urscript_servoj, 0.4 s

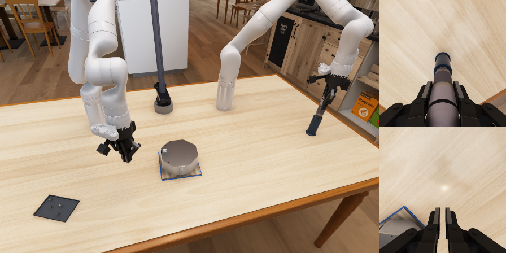R joints 38 28 30 113 -20 44 -38, 440 -212 882, 0 1 -100, -66 -75 -1, 8. L joints -75 37 -48 95 30 62 148, 386 652 930, 0 0 -100, -77 64 0, 32. Camera 1028 -170 1438, -76 24 -61, 28 96 2
servoj([0.6694, 0.4868, 0.5222, 1.9647, -0.3537, 0.7747, -0.6665]) # right
rq_move(232) # right
servoj([-1.3023, 0.6478, -0.8332, 1.6551, 0.5275, 1.0825, 2.5801]) # left
rq_move(158) # left

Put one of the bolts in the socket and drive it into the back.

servoj([0.4941, 0.5564, 0.6457, 1.9650, -0.4819, 0.7726, -0.7412]) # right
rq_move(229) # right
servoj([-1.3014, 0.6478, -0.8327, 1.6550, 0.5279, 1.0828, 2.5793]) # left
rq_move(188) # left
